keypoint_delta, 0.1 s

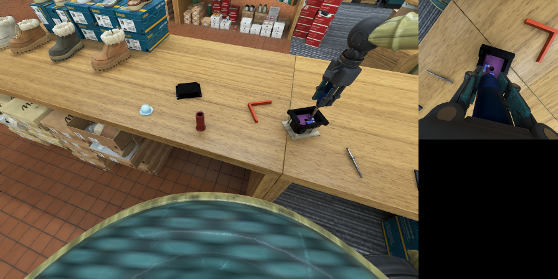R 443 451 524, 1 100 2, -19 -1 98, 31. Base. Camera 653, 0 81 59, 100 0 0

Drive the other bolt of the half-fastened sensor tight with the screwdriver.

R508486497494500530506501468 B500500500
